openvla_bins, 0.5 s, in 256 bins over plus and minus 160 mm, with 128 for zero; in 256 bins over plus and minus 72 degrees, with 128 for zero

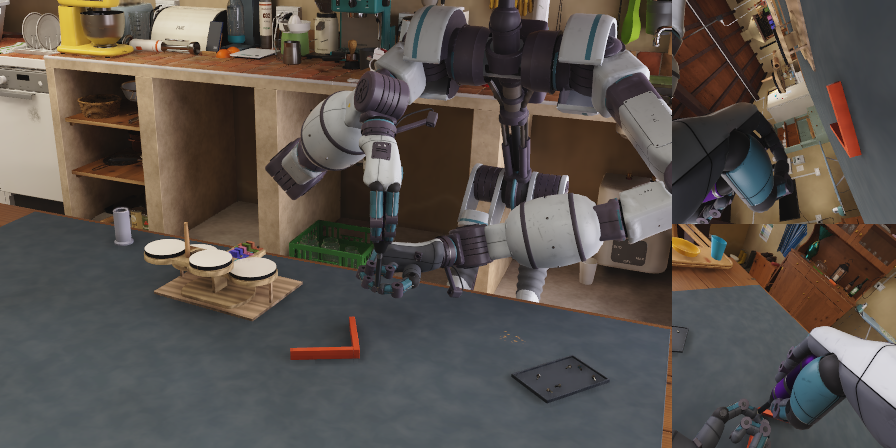R 87 9 1448, -3 93 36, -11 36 -93, 25, tips 23 35 153, 33 80 155, 10 81 154. L 78 123 1491, -43 45 -78, 89 34 -30, 0, tips 25 -50 133, 28 -66 135, 9 -56 79. Base. Camera 1547, 0 -93 -37

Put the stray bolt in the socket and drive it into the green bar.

129 119 127 128 128 128 21 128 128 128 128 128 128 128 128 128 128 128 128 128 128 128 0 128 128 128 128 127 129 128 128 128 128 128 128
